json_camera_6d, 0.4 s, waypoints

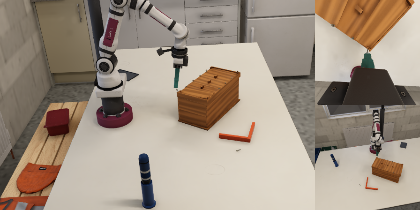R 82 -89 1752, -6 86 50, -7 50 -87, 0. Camera 975, -8 -87 -49
{"arm": {"position": [0.082, -0.089, 1.752], "rotation": [0.996, 0.089, -0.030, -0.070, 0.495, -0.866], "gripper": 0.000}}

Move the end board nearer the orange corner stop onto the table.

{"arm": {"position": [0.093, -0.102, 1.734], "rotation": [0.999, 0.016, 0.050, 0.036, 0.496, -0.867], "gripper": 0.022}}
